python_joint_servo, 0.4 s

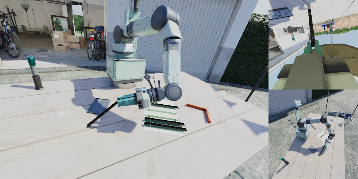R joints -11 68 -12 85 -53 79 -30, 455 -209 154, -35 -90 -27, 93 -37 0, 14. Camera 861 -373 451, -77 43 -47, 43 90 11
arm.servo_j([-0.185, 1.193, -0.218, 1.485, -0.923, 1.384, -0.517])
arm.gripper.move(0.014)

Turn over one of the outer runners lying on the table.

arm.servo_j([-0.038, 1.024, -0.047, 1.594, -0.841, 1.096, -0.573])
arm.gripper.move(0.012)
